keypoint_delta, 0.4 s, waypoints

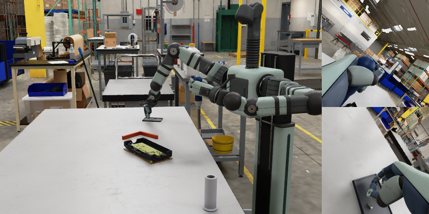R -88 573 2288, -3 100 8, -33 -9 94, 0, tips 15 33 90, 16 43 91, 5 37 54, -8 36 48. L 129 231 1531, -26 -17 95, 94 17 29, 0, tips 30 -52 87, 16 -30 66, 5 -29 64, -7 -24 60. Base. Camera 589, 0 22 98, 100 1 0

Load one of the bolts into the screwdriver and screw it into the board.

R499494501502501495499500504t501509495i502491494m500500499r500501499 L500499500500501500500501500t498490494i500494477m501493477r500488477 B500500500
